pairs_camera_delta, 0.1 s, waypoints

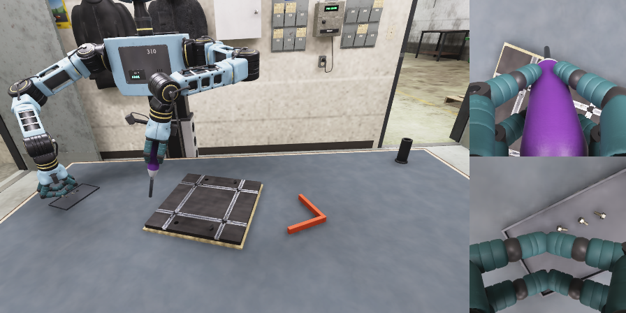R -647 142 922, -8 81 58, 72 -35 59, 0, tips 19 -6 108, 19 5 107, -19 5 108, -19 -5 107. L -244 5 755, -27 84 48, -8 -52 85, 9, tips 21 12 130, 19 -13 130, -19 -6 128, -19 7 128. Base. Camera 548, -5 -89 -46

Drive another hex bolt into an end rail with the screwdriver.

R: position x=-3 y=+0 z=-2 rotation rx=-0.4 ry=-8.0 rz=-4.2 grip=+1 thumb thumb_x=+0 thumb_y=+6 thumb_z=-4 index index_x=+0 index_y=-8 index_z=-7 middle middle_x=+0 middle_y=-9 middle_z=-7 ring ring_x=+0 ring_y=+9 ring_z=-7 | L: position x=-34 y=+0 z=+13 rotation rx=+6.1 ry=-17.4 rz=+3.6 grip=-9 thumb thumb_x=-3 thumb_y=-14 thumb_z=-6 index index_x=+0 index_y=+20 index_z=-10 middle middle_x=+0 middle_y=+15 middle_z=-8 ring ring_x=+0 ring_y=-15 ring_z=-8 | base forward=+0 left=-1 turn_left=+0.0
